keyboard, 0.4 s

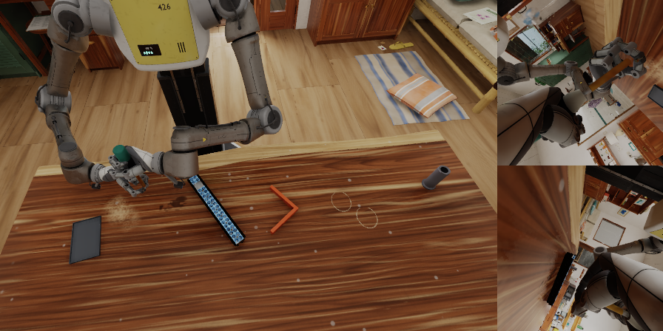R -385 782 431, 73 22 -65, 67 -2 75, 0, tips 19 45 122, 20 55 124, 7 48 72, -11 45 64. L -425 625 395, -84 3 -54, 54 -3 -84, 0, tips 22 -64 115, 21 -41 72, 6 -40 72, -10 -37 66. Base. Camera 869, -2 83 56, 100 2 0

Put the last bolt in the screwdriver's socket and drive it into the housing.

-
